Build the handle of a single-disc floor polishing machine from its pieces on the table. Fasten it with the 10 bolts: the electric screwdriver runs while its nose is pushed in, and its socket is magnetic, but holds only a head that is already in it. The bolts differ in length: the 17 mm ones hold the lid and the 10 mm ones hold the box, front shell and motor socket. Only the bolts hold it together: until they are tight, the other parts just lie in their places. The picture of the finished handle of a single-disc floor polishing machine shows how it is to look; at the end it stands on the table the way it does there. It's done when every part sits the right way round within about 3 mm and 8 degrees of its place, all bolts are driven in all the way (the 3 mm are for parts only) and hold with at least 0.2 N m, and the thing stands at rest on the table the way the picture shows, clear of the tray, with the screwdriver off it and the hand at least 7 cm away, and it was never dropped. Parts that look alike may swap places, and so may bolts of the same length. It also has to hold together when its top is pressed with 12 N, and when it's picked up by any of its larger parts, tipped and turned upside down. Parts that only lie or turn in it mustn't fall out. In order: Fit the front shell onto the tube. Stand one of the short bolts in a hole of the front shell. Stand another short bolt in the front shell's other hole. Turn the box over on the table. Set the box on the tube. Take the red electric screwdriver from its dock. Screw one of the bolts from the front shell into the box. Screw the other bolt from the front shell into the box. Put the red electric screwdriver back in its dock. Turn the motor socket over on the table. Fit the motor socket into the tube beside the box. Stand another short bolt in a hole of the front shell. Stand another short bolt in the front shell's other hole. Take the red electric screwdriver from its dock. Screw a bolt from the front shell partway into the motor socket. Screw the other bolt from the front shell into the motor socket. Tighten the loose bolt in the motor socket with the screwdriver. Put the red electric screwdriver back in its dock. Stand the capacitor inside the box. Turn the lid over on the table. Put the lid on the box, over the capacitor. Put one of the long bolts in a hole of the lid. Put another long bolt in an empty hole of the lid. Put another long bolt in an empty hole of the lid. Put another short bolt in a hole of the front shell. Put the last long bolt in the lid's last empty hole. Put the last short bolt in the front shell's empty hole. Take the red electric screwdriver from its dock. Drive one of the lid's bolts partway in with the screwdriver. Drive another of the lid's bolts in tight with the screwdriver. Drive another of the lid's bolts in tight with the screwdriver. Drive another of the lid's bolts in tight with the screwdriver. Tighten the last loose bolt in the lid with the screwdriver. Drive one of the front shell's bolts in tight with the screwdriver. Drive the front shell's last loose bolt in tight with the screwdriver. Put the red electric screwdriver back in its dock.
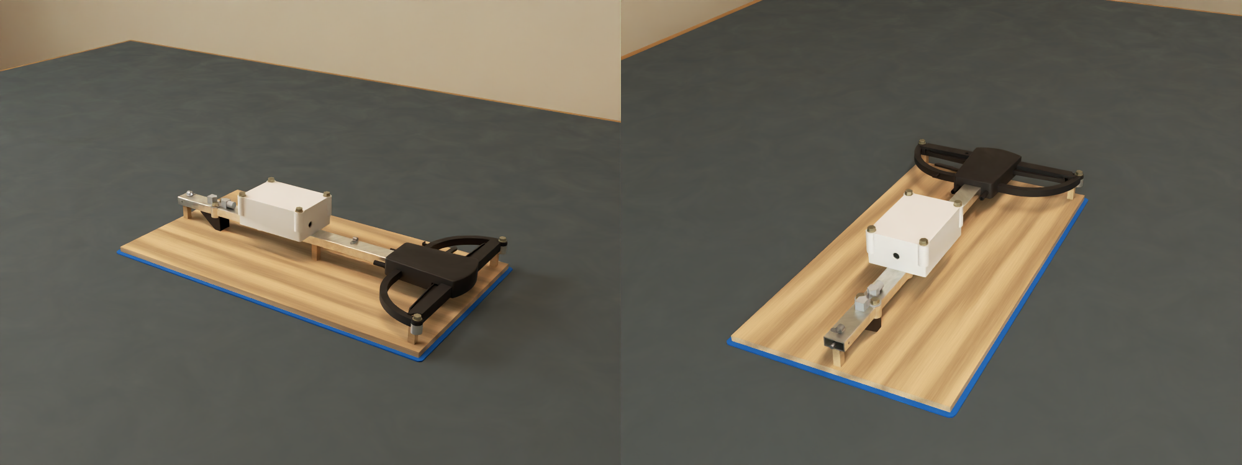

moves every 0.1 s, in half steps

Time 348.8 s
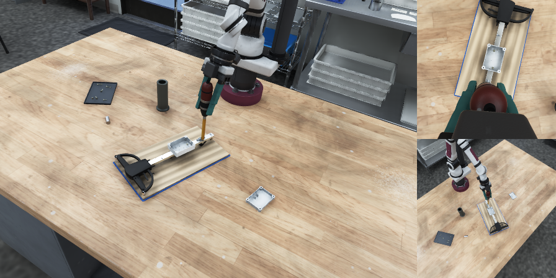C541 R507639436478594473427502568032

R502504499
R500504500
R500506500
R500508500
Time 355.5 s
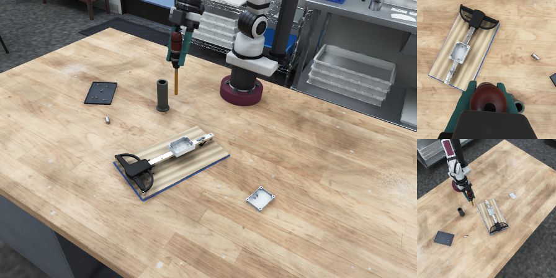C541 R482615464484594468416504553032

R448492592503490501500
R453500589503492501500
R463508575503494501500
R472512557503494501500
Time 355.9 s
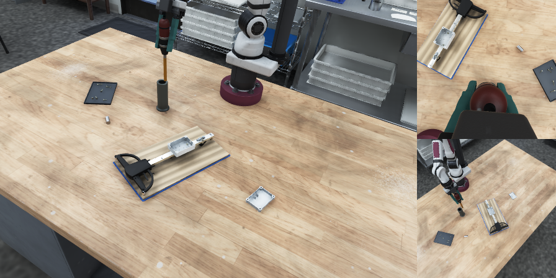C541 R473614481486593467412504548032

R482514535
R493516517
R497512505503500501500
hold
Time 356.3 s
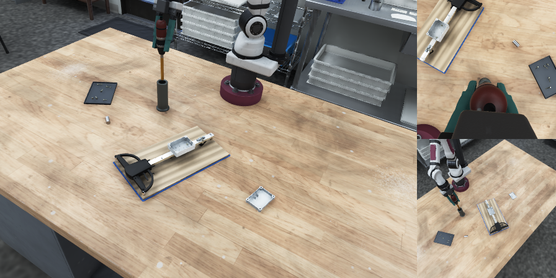C541 R470617486486594468411503546032

hold
hold
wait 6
R500504500
R500510500
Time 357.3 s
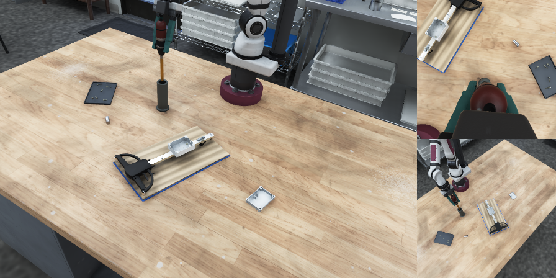C541 R470618486486594468411502546032

R501518502
R501528502
R498538501
R500546500
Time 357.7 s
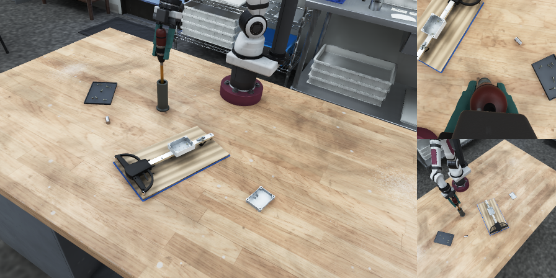C541 R470625486486594468411503546032

R501548502
R501550502
R501550502
R500550500
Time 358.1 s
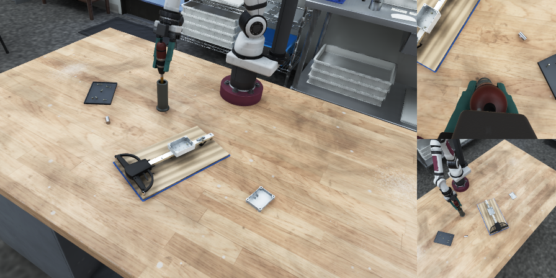C541 R470637486486594468411503546032

R502546499
R500540500
R501530502
R501522502
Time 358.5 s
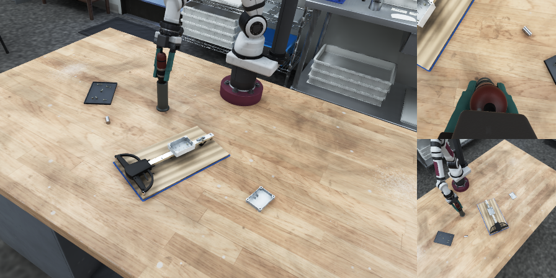C541 R470645486486594468411503546032

R500512500
R500508500
R500504500
R499504498
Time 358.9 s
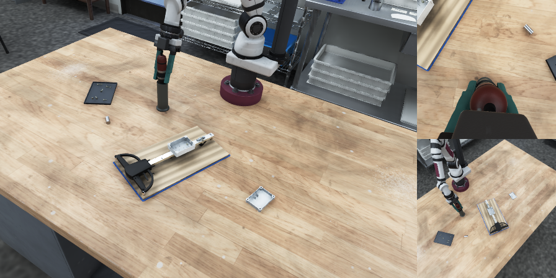C541 R470646486486594468411502546032

hold
hold
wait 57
R499504498500500500524
hold
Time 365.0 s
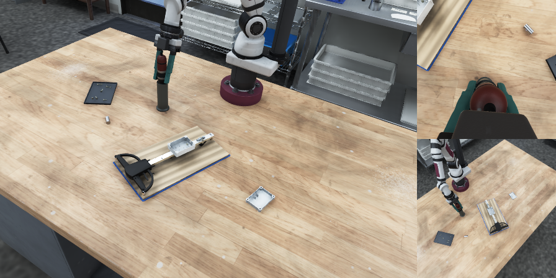C541 R470647486486594469411502546040

hold
hold
hold
R501498504
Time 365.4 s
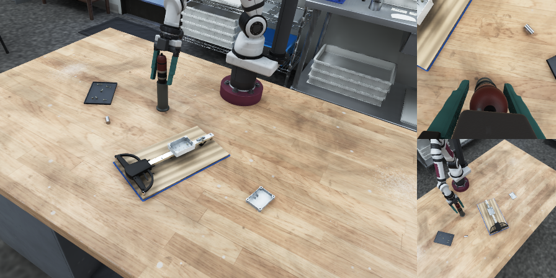C541 R470647486486594469411502546056

R504496507
R507492515
R511490522
R514488529
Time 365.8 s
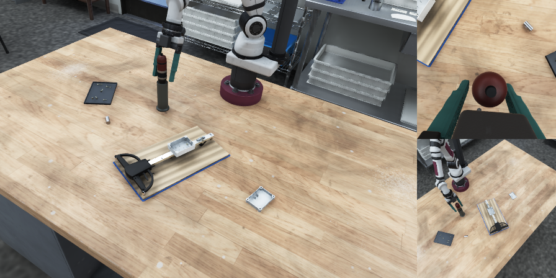C541 R472645490486594468411502546056

R515486533
R520484538
R523482539500500500466
R516478531
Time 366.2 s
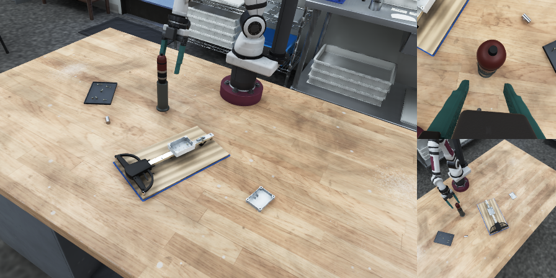C541 R476641497486594468411502546050

R503476516
R478474516500494500500
R452470526496490501500
R424474533492484502500
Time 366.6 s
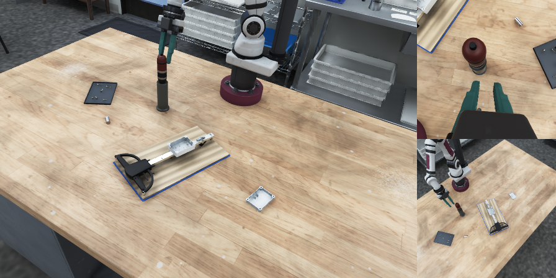C541 R469635502487593465409503542022

R403484533490478503500
R390494529489474506500
R385502522485470507500
R387512502483466505500
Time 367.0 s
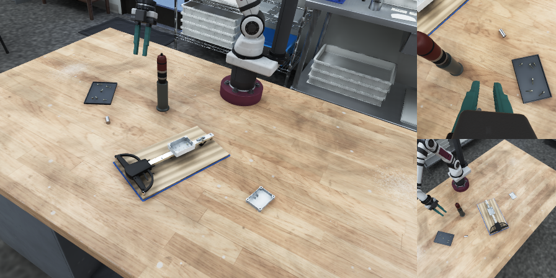C541 R446634507494589455402504521022

R393524482481462506500
R408536454479462507500
R424546432478464505500
R445554415480466502500
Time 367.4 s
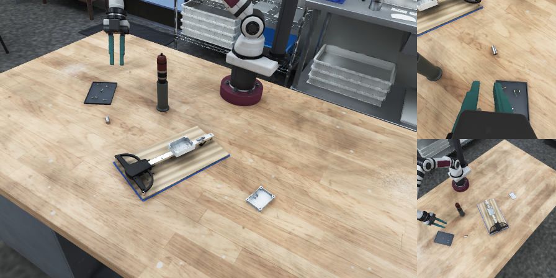C541 R428643496508582443400505493022

R464558407482470502500
R479558402484474503500
R489560401485476500500
R498560402487478500500
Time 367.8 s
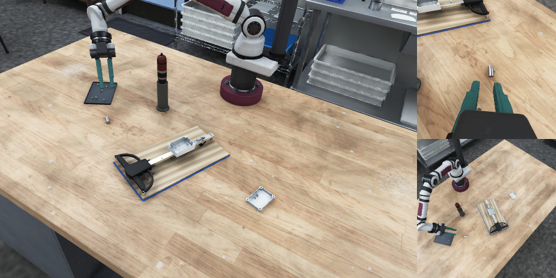C541 R424655476521575437404504472022

R503560405489482499500
R509554422492488501500
R510548440494492500500
R507538464
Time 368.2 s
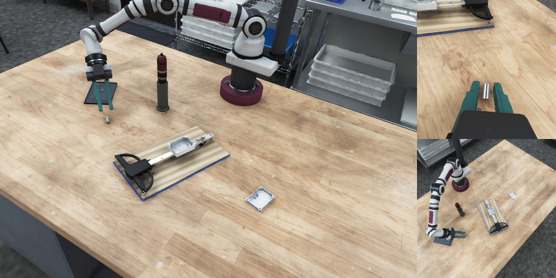C541 R426666461528572436407504463022

R503530484
R501520496
hold
hold
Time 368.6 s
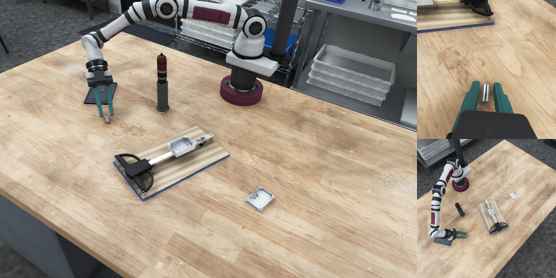C541 R426669460527571436407503464022

hold
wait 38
R498502501
R498504501
R500506500
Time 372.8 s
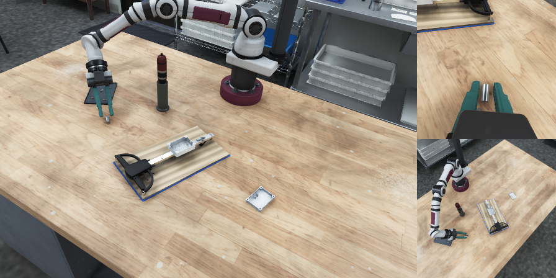C541 R426669460527572436407503464022

R500508500
R500508500
R498510501
R498514501
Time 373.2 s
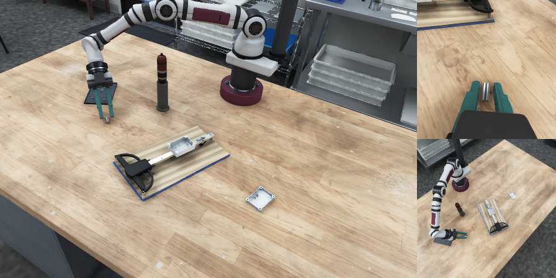C541 R426671460527572436407503464022

R500516500
R500514500
R500510500
R500508500
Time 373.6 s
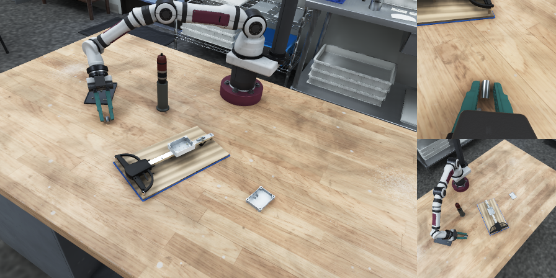C541 R426674460527571436407503464022

hold
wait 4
R500500500500500500496
hold
hold
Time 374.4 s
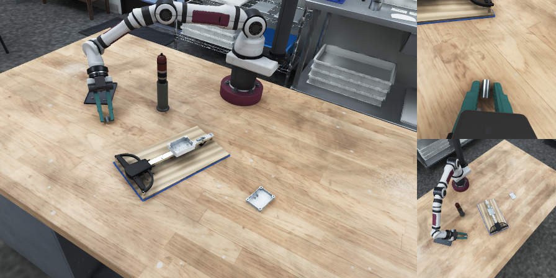C541 R426675460527572436407503464018

R500500500500500500496
hold
R500500500500500500496
hold
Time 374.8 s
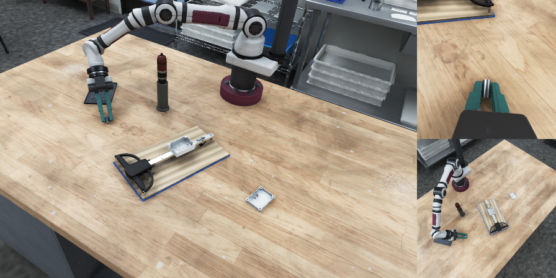C541 R426675460527572436407503464014

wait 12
R500490500
R502478499503500501500
R510476499516502505500
R520480496535502510500
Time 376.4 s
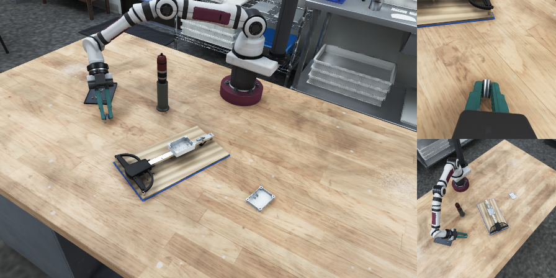C541 R427671460525575439406503465014

R531486492558502517500
R539492490578502521500
R541494491588502524500
R541496489589502528500
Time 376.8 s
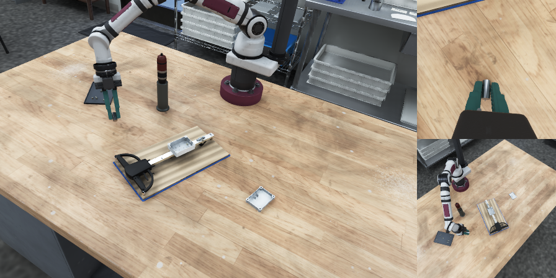C541 R434669459512598482405506469014

R542500487589504528500
R541502485591504528500
R536502487584504528500
R532500490576504528500
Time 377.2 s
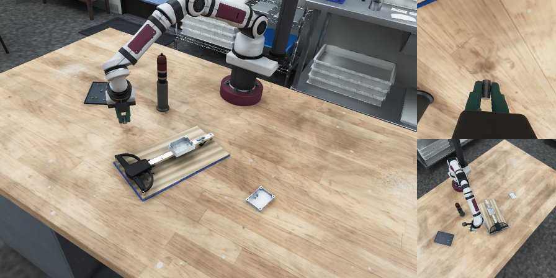C541 R442668456493590542403504474014

R529502491559504521500
R520506491542502514500
R511512496526502509500
R506518500
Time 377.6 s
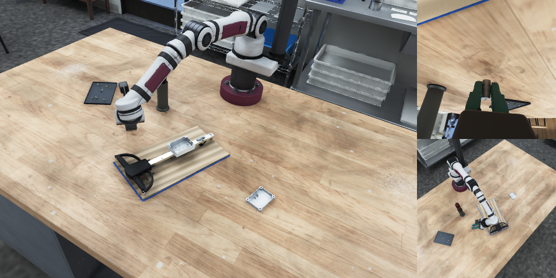C541 R447668455484571569403501477014

R504518499
R500512500
R500508500
R500506500
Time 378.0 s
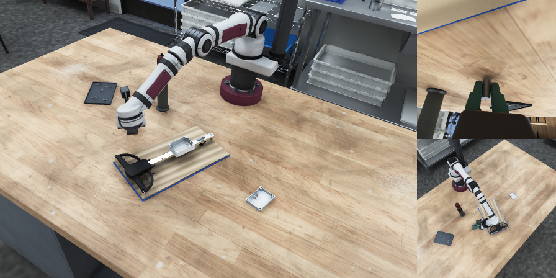C541 R447671455484570570403501477014

R500506500
hold
R500502500
hold
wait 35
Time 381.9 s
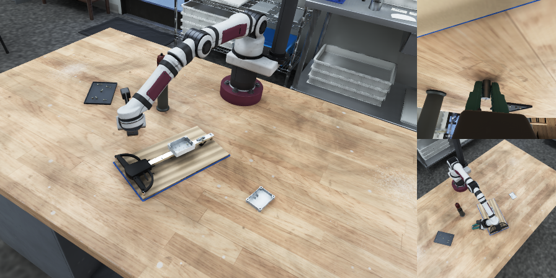C541 R447672455484570570403501477014

R500502500500500500516
hold
hold
hold
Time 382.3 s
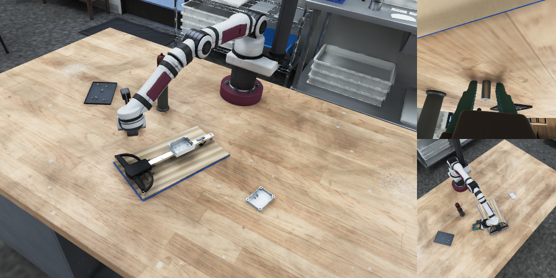C541 R447672455484570570403501477030

R500498500500498500500
R498498501500492500500
R497498499500486500500
R499498498500480500500
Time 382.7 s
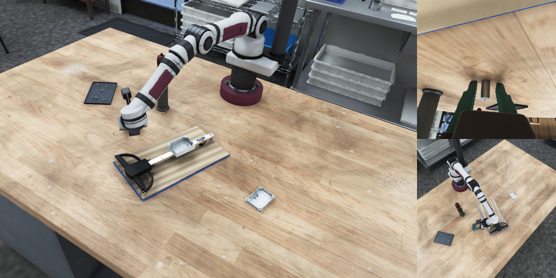C541 R447672454479570568404501470030

R499498498500478500500
R500498500500474500500
R500498500500472500500
R500498500500470500500
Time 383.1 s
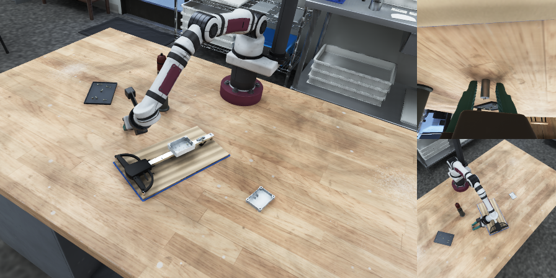C541 R447672454466570563412500452030

R500500500500468500500
R502500499500466500500
R502498499500464500500
R500498500499464498500
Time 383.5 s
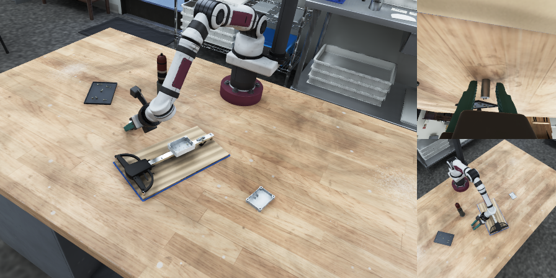C541 R447672453451570552427500432030

R501500502499464498500
R501500502500464500500
R500500500500462500500
R500500500500462500500
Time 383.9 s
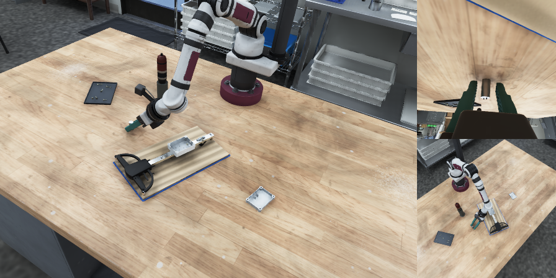C541 R447672453439570537448500414030

R500500500500464500500
R500500500500464500500
R500500500500464500500
R500500500500466500500
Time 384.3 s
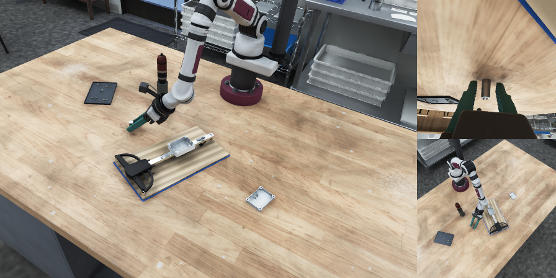C541 R447672453431570520473500404030

R500500500500468500500
R498502501500468500500
R499502503500470500500
R501502502500474500500
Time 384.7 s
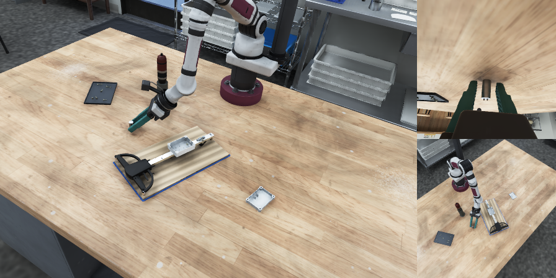C541 R448672453429570504495500400030

R500502500500478500500
R500502500500480500500
R500502500500482500500
R502500499
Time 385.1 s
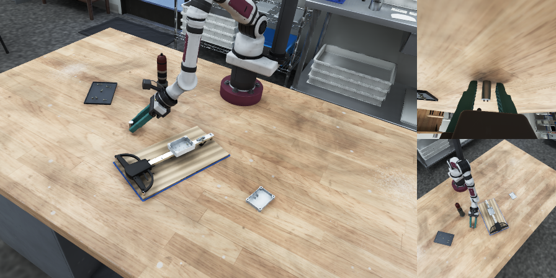C541 R448673452429570494508500400030

hold
hold
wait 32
R500500500500500500496
hold
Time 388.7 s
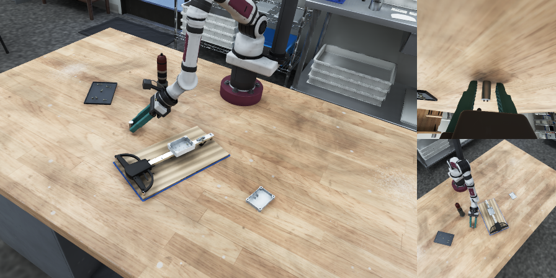C541 R448672452429570494509500400026

hold
R500500500500500500496
hold
R500500500500500500496
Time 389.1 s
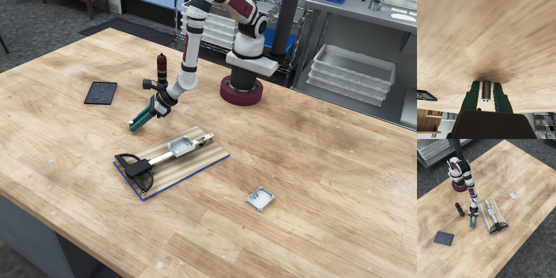C541 R448672452429570494509500400018

hold
R500500500500500500496
hold
R500500500500500500496
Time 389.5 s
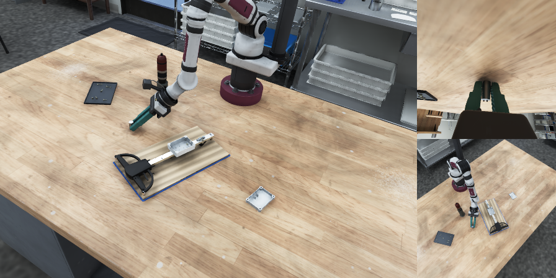C541 R448672452429570494509500400014

hold
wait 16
R500492500
R500484500501500497500
R498482501503506489500
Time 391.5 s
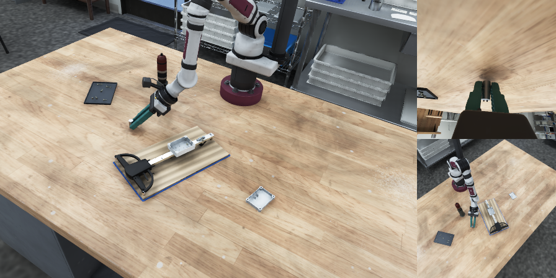C541 R448670452430571495508501400014

R498488501502512479500
R500492500502516474500
R502494499502516472500
R501496497500516473500
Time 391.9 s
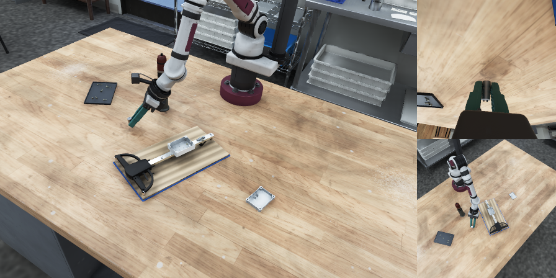C541 R448669453444583503497502400014

R502498499498516473500
R502498499498516473500
R500496500497516472500
R500498500495520466500
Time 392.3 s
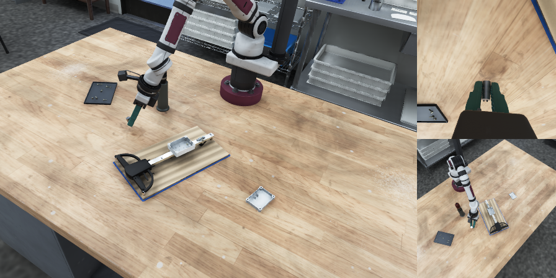C541 R447668453462592507485502401014

R504498499493524458500
R506500498489530445500
R505500496480538431500
R506500494470544426500
